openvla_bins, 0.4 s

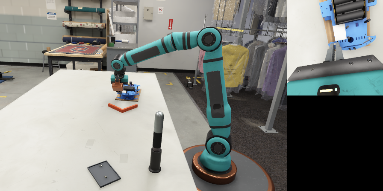R -162 -29 1452, -4 79 61, 100 6 -2, 6. Base. Camera 534, 5 -94 -34

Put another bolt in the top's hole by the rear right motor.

128 128 128 130 128 128 49 128 128 128
